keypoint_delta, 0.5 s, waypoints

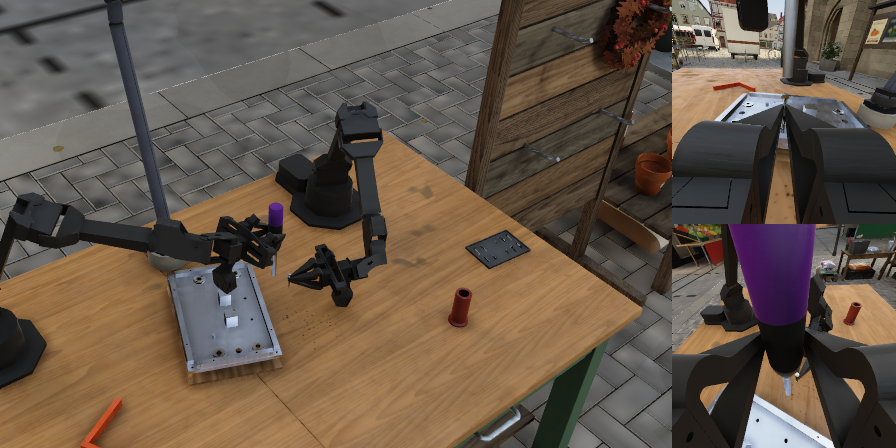R -51 1159 1394, 65 33 68, 72 1 -69, 31. L -9 1300 1408, -94 6 -34, -35 0 94, 2. Camera 2194, 4 63 78, 100 -7 0

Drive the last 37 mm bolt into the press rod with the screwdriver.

R535492515505501493492500508 L500500500502500496498500504
